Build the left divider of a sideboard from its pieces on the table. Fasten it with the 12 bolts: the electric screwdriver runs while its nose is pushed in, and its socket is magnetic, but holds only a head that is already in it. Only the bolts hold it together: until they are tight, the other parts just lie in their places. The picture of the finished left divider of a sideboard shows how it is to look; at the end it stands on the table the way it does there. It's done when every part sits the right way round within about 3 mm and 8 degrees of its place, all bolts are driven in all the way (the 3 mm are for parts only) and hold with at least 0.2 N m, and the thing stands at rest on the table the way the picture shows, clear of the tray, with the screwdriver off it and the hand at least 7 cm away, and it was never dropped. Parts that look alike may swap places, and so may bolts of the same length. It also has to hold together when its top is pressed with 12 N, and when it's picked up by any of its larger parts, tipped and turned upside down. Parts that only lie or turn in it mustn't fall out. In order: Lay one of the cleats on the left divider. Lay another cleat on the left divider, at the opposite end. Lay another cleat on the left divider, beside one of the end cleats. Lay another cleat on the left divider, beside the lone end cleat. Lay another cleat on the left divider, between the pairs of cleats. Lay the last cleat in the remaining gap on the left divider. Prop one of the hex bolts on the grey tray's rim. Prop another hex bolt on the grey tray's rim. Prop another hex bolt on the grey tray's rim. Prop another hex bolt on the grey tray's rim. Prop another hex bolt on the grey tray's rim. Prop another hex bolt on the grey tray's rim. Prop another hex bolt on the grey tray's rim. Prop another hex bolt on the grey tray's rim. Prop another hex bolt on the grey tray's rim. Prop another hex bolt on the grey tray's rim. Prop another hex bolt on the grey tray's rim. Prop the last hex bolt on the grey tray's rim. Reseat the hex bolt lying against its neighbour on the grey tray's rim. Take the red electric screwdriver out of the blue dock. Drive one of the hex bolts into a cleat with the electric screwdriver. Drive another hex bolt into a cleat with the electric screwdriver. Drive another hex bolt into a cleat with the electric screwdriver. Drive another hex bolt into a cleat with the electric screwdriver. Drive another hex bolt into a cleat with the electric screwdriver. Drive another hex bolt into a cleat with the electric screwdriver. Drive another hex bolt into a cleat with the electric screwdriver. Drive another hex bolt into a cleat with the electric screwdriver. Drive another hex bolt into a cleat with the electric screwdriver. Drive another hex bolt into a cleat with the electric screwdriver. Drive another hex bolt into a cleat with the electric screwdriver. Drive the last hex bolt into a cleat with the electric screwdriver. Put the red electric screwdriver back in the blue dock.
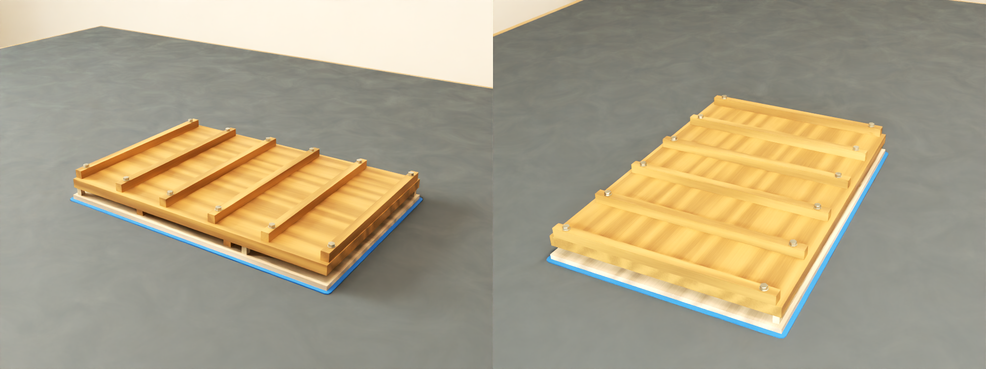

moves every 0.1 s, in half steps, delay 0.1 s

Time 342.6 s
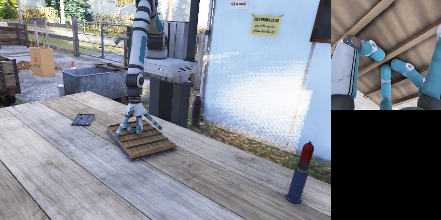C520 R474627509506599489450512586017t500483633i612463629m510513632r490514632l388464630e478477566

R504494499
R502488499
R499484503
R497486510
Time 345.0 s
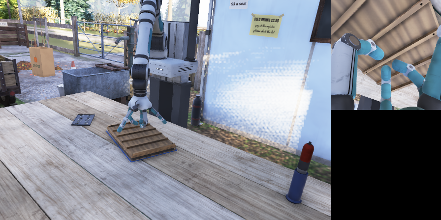C520 R479615501501600499450501587022t500481633i612463629m511515632r489515632l388464630e483474568

hold
hold
hold
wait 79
R498478505
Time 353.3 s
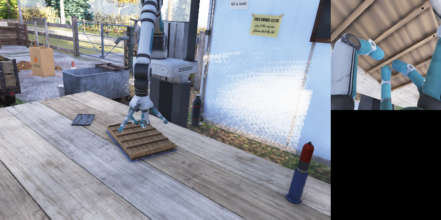C520 R480614500500600500450500586022t500481633i612463629m511515632r489515632l388464630e485474567

R496454508499498498500t500501500r500499500
R481448524499490498500m500499500
R457460542499480498500
R438480555499472498500
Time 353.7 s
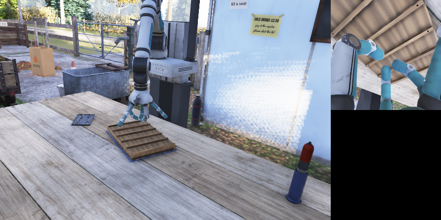C520 R478607502501600500447501585021t500482633i612463629m511515632r489515632l388464630e484469571

R425500564499468498500
R422510569499466498500
R424512568499466496500
R426512568499466498500
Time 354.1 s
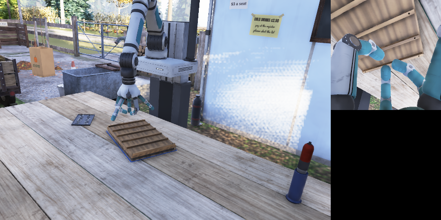C520 R463606515502600499429502570020t500482633i612463629m511514632r489515632l388464630e476463578

R426510568499466498500
R426508568499466498500
R423508566499466498500
R423508566501466497500
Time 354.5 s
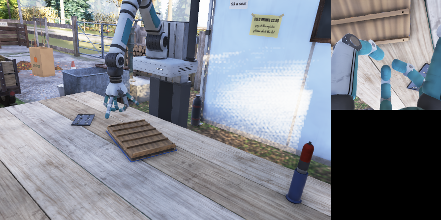C520 R448608527505600499415505552020t500482633i612463629m511514632r489515632l388464630e466462583

R426508568501466497500
R426508569501466497500
R427508571501464497500
R426508569501464497500
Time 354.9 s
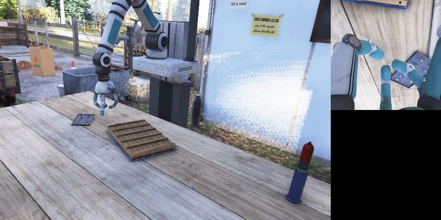C520 R432610542507600500404507529020t500482633i612463629m511514632r489515632l388464630e456462589

R426510568501466497500
R426512568502466499500
R426512568502466499500
R434522561502470499500
